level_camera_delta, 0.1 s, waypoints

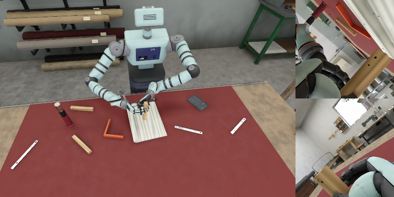R -13 790 624, 99 0 16, 16 0 -99, 16, tips 12 27 104, 19 55 105, 5 55 105. L -7 828 631, 18 2 -98, 98 -1 18, 16, tips 13 -27 103, 20 -56 105, 5 -55 104. Base. Camera 981, 1 75 66, 100 -1 0

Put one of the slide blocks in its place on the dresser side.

R500500500500500500485t500503500i500498500m500499500 L500500500500500500486t502480492i499510497m500509496 B500500500
